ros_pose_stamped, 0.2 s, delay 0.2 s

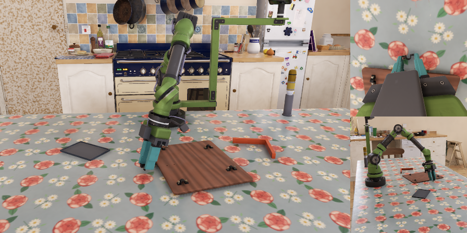R 472 -94 32, 15 -29 -95, -89 -45 0, 31. Camera 1259 -83 433, -95 9 -31, 9 100 1
pose: {position: {x: 0.4720, y: -0.0937, z: 0.0316}, orientation: {x: 0.840, y: -0.518, z: 0.140, w: 0.085}}
gripper: {position: 0.0314}

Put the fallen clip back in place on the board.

pose: {position: {x: 0.4719, y: -0.0937, z: 0.0541}, orientation: {x: 0.840, y: -0.518, z: 0.140, w: 0.086}}
gripper: {position: 0.0218}
